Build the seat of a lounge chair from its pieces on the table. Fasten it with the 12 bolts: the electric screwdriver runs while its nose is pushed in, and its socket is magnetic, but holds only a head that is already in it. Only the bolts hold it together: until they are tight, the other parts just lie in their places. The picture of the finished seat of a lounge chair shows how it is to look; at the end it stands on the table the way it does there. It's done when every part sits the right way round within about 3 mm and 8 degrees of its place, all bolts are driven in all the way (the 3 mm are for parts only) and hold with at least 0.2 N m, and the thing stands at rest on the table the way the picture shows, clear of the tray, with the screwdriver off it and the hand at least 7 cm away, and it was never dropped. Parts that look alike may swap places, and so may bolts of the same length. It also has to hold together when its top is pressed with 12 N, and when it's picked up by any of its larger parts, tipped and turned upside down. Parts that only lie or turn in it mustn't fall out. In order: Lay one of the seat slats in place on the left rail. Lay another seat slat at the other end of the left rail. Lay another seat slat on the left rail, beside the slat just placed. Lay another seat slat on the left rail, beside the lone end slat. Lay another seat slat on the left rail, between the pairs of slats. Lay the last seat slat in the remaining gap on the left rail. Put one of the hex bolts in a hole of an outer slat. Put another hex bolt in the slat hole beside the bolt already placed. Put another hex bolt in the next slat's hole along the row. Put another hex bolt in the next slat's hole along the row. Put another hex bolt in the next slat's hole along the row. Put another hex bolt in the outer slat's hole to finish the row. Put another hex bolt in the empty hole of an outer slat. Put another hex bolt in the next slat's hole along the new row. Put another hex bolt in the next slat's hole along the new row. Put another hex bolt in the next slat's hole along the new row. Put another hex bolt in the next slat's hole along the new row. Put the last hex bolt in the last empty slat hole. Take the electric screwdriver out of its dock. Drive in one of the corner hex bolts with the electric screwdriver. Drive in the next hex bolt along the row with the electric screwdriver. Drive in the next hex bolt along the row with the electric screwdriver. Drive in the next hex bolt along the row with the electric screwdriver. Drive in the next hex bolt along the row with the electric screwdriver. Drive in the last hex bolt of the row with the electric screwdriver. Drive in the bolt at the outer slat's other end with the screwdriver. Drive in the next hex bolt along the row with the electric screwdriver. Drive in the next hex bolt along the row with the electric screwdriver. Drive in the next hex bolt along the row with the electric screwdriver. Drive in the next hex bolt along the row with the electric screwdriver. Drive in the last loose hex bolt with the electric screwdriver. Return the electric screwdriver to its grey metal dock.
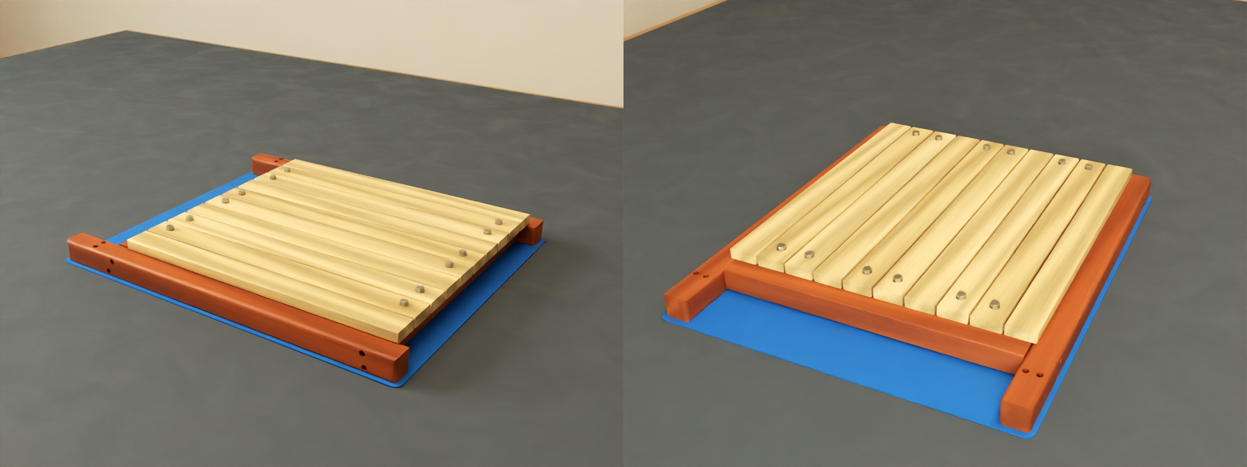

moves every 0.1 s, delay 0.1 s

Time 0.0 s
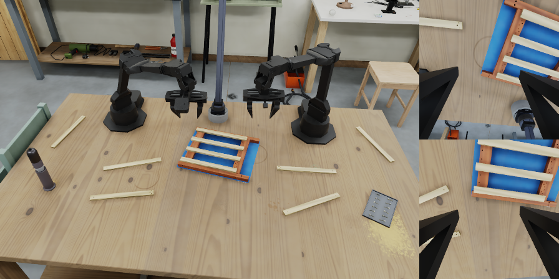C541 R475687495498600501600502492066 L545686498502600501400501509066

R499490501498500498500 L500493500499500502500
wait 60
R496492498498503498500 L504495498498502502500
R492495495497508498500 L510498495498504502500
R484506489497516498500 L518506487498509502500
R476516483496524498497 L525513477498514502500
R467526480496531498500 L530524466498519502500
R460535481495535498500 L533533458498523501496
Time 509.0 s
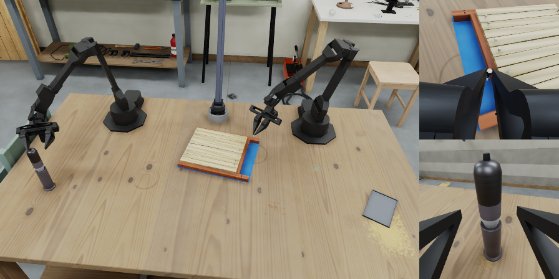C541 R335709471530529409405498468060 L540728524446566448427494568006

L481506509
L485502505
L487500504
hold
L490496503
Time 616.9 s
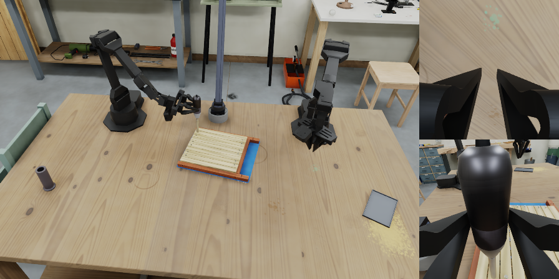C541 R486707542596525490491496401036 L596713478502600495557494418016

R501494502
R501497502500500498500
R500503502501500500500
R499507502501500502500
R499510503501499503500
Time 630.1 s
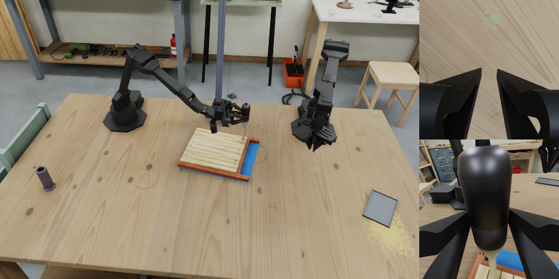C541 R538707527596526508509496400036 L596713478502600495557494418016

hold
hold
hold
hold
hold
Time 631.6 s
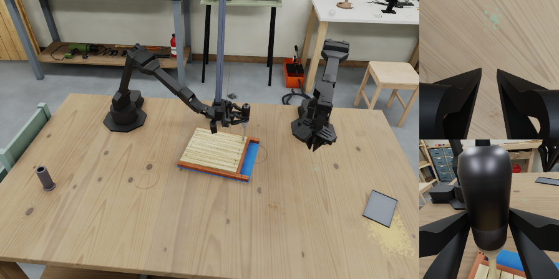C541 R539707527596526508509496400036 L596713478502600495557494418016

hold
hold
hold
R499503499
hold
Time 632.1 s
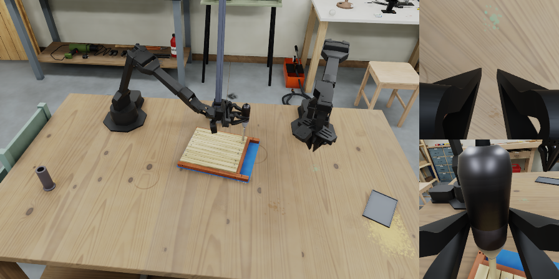C541 R539708527596526508509496400036 L596713478502600495557494418016

hold
R499504500
hold
hold
R499504500499500502500
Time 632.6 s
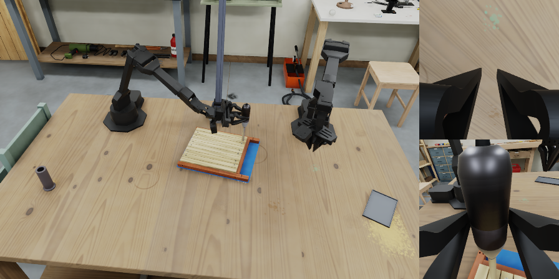C541 R539708527596526507509496400036 L596713478502600495557494418016

hold
hold
R499504500
R499505500
R498506500
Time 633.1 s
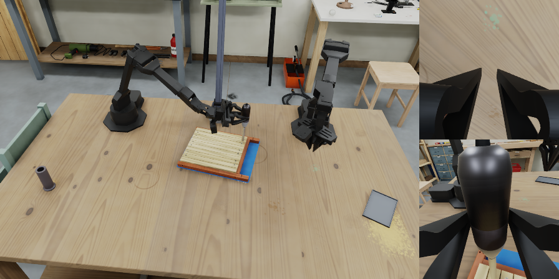C541 R539708528596527508509496401036 L596713478502600495557494418016

R498507501
R498508501500500502500
R497509502
hold
R497510502
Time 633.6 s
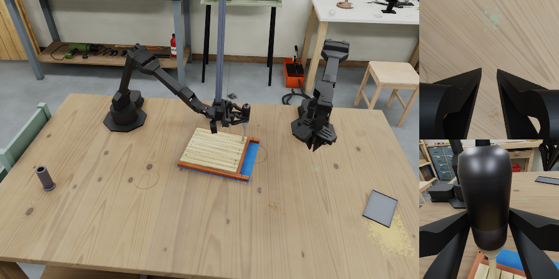C541 R539708528596527507509496400036 L596713478502600495557494418016

hold
hold
hold
hold
hold
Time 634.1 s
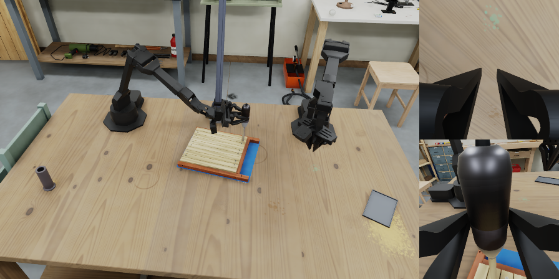C541 R538708528596526507509495401036 L596713478502600495557494418016

hold
hold
hold
hold
R497509501
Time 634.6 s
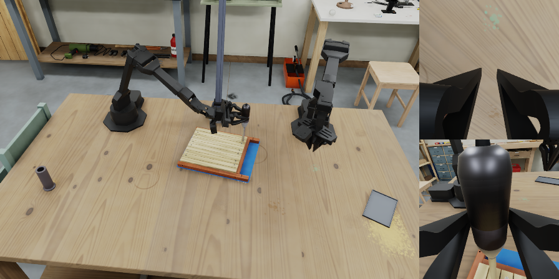C541 R538708528596526507509495401036 L596713478502600495557494418016

R497510501
hold
hold
hold
R498511501
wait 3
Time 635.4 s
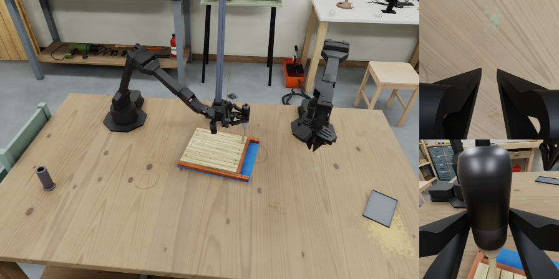C541 R538709528596526507509495401036 L596713478502600495557494418016

hold
hold
R498511501
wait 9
R498503500500500501500
R501479497499500496500
R502459494498500492500
R502452494497500491500
R501450495
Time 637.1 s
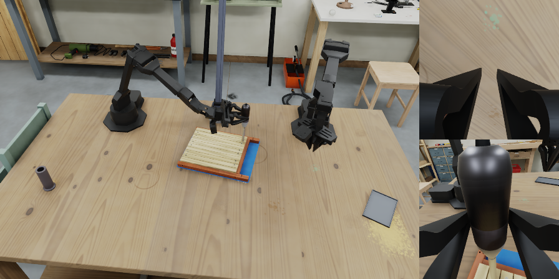C541 R538708528596526508509496401036 L596713478502600495557494418016

R500446495497501492500
R498443495
R494449494498501491500
R490460493498501490500
R484467489499501487500
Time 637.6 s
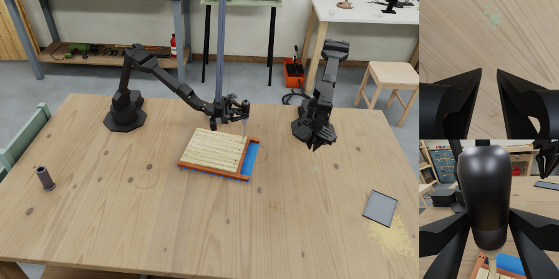C541 R537702527597524507509495401036 L596713478502600495557494418016

R480471486499502485500
R480471484499503485500
R483469486499503486500
R489468491
hold
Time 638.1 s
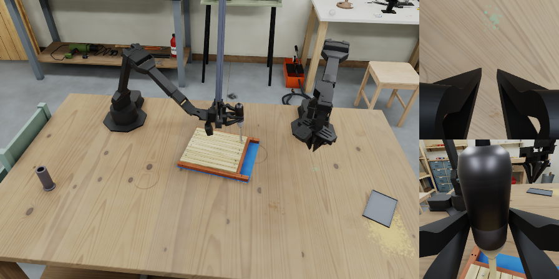C541 R532703522599515505506495400036 L596713478502600495557494418016

hold
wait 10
R498471500
R500479502498500495500
R502487503499499496500
R503490504
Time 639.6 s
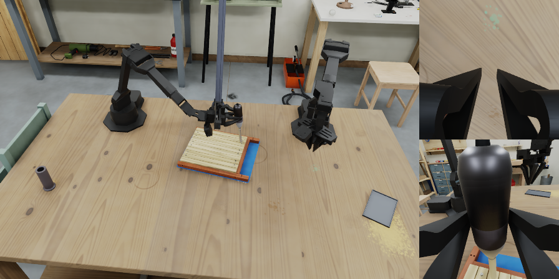C541 R531703522599513505505495400036 L596713478502600495557494418016

R504492505500499497500
R504493505
R505491504
R505490503
R505488501
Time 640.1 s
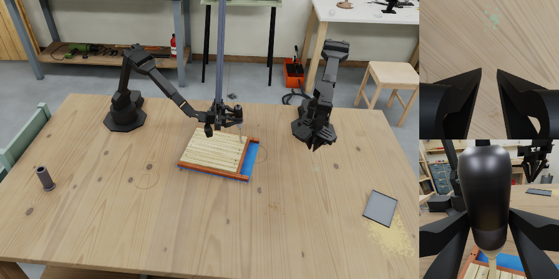C541 R531705522599513505506496400036 L596713478502600495557494418016

R506486501
hold
R506487501
hold
R506487502
